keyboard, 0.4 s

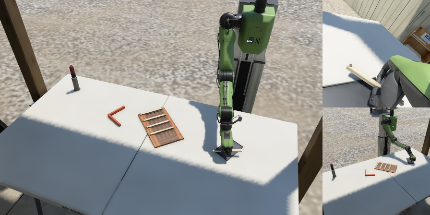R 353 1170 986, -1 100 0, -3 0 -100, 1, tips 18 35 105, 19 57 108, 6 45 65, -10 42 57. Base. Camera 1197, -1 65 76, 100 1 0

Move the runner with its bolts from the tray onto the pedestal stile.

> r6 x1 thumb 0 1 0
